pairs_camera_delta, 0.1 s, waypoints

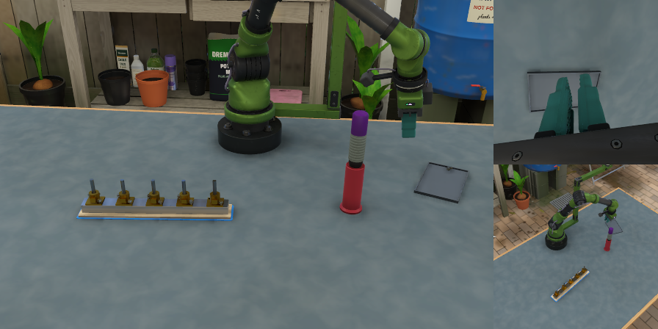R 362 -79 1221, 18 72 67, 16 -69 70, 12. Camera 668, -1 -87 -50

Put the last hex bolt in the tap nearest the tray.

position x=+82 y=+38 z=+43 rotation rx=-13.0 ry=-31.5 rz=-17.4
